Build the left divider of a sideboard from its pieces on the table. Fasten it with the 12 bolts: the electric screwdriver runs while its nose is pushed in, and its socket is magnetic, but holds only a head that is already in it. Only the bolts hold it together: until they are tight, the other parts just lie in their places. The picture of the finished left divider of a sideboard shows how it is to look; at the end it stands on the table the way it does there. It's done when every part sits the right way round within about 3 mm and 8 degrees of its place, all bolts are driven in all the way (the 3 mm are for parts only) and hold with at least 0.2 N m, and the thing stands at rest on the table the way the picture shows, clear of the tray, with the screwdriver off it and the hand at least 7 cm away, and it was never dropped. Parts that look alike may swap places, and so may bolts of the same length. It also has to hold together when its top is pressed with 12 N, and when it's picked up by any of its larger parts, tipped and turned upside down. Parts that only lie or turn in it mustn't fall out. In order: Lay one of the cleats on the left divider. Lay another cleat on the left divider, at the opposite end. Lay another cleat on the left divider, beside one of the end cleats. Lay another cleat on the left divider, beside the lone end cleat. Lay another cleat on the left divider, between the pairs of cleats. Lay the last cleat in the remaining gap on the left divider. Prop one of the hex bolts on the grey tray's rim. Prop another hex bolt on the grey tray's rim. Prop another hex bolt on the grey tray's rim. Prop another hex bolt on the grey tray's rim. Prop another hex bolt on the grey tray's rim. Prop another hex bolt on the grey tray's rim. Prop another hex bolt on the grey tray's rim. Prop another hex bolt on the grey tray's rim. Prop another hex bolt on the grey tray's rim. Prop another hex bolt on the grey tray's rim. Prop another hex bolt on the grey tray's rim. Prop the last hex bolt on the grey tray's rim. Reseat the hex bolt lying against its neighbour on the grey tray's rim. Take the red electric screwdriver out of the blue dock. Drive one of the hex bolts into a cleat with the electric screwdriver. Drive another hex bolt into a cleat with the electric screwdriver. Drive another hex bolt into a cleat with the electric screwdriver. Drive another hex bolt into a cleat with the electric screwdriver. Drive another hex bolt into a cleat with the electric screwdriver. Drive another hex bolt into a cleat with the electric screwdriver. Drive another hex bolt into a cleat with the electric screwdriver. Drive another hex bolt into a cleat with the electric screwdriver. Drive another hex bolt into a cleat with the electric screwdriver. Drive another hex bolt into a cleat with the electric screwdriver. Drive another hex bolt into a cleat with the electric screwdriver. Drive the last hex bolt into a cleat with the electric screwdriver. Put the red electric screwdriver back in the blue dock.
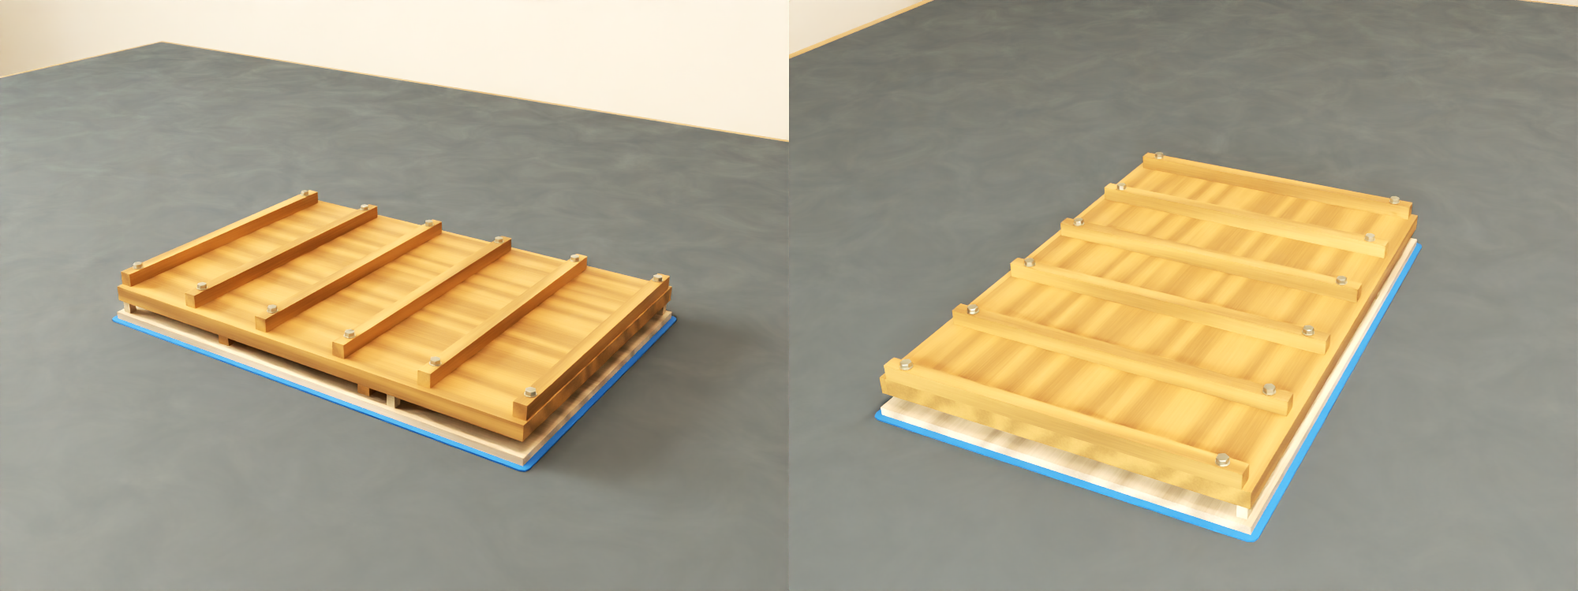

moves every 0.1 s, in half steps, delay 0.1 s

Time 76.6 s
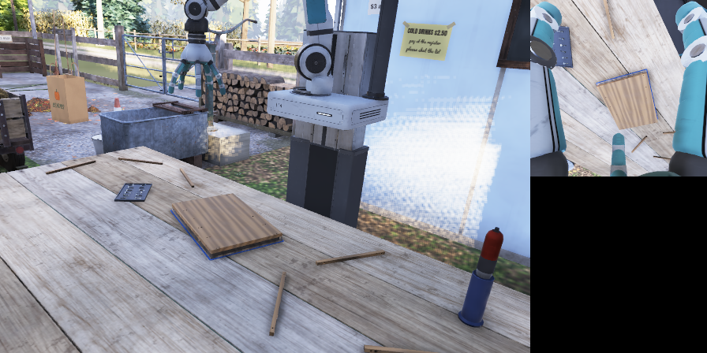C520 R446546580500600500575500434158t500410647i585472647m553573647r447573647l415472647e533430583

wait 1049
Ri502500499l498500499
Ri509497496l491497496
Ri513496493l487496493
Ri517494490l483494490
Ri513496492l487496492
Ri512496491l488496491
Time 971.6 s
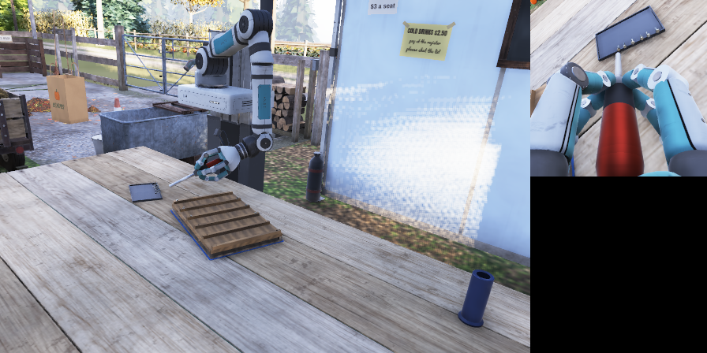C520 R451616567415539465528591532020t500481645i518495646m510515645r490514645l483494646e493492605

Rt502518489i473510479r517477480l527507482
Rt502518489
Rt502518489
Rt502518489
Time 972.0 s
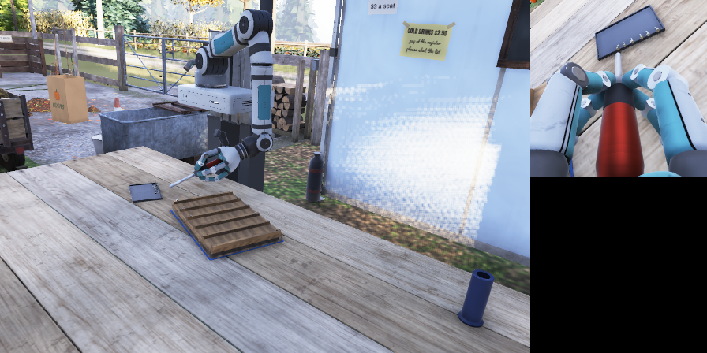C520 R451617567415539464528590532020t500481645i518495646m511515645r490514645l483494646e493492605

Rt502518489
Rt502518489
Rt502518489
Rt502518489
Rt502518489
Rt502518489
Rt502518489
Rt502518489
Rt502518489
Rt502518489m487482487
Rt502518489
Rt502518489
Rt502518489i473509480
Rt502518489
Rt502518489
Rt502517489l527506482
Rt502517489
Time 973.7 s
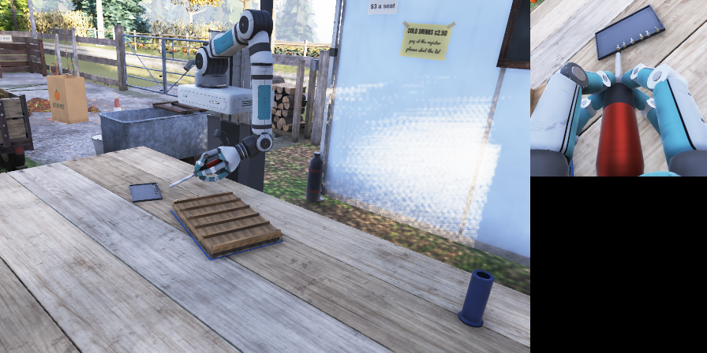C520 R451616567415539464528590532020t500481645i518494646m511514645r490514645l483495646e493492605

Rt502518489
Rt502518489i472510479m486482486r516476479
Rt502518489l528506481
Rt502518489
Rt502518489
Rt502518489r517476479
Rt502518489
Rt502518489
Rt502518489
Rt502518489
Rt502518489
Rt502518489
Rt502518489
Rt502518489
Rt502518489
Rt502518489
Rt502518489
Rt502518489
Rt502518489
Rt502518489
Rt502518489
R498498501t502518489
R490500497t502518489
R480502492t502518489
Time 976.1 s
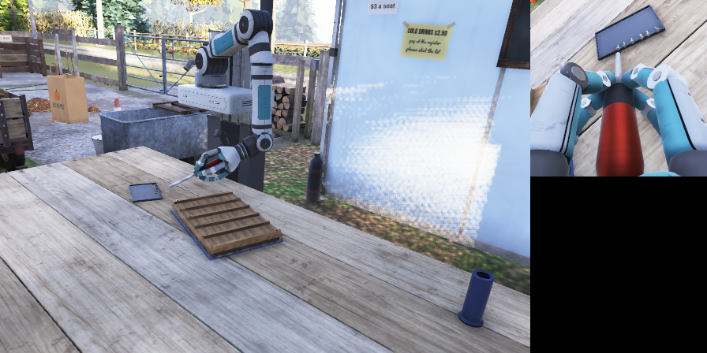C520 R451616567415539464528590532020t500481645i518495646m511515645r490514645l483494646e493492605

R478504493t502518489r516476479
R484502495t502518489
R490500497t502518489
R494500500t502518489
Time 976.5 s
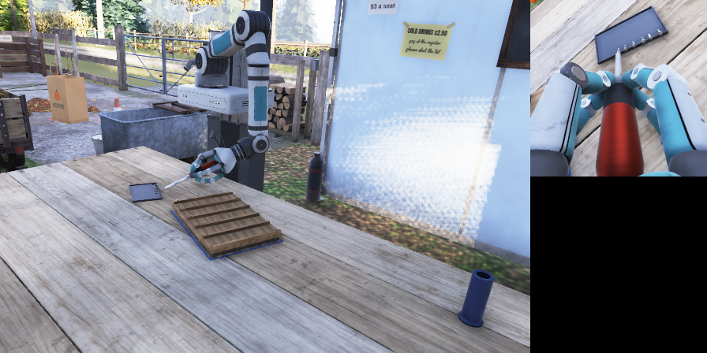C520 R447618566415539465528590532020t500481645i518495646m511515645r490514645l483494646e490493603

R494500500t502518489
R496500501t502518489i472509479
R498500501t502518489
Rt502518489
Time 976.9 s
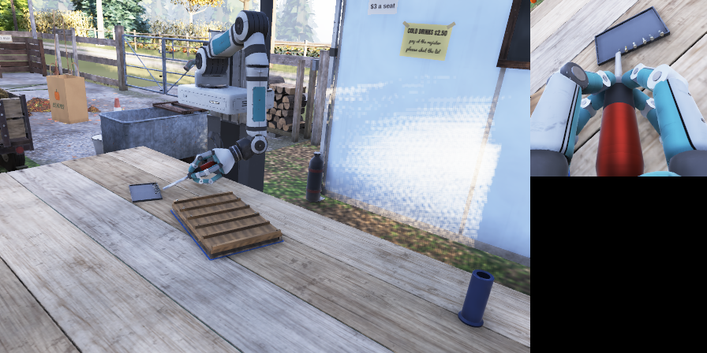C520 R446618565415539464528590532020t500481645i518495646m511515645r490514645l483494646e490493602

Rt502518489
Rt502518489
Rt502518489
Rt502518489
Rt502518489
Rt502518489
Rt502518489
Rt502518489
Rt502518489
R499498503t502518489
R496500501t502518489
R494500500t502518489
R494500500t502518489
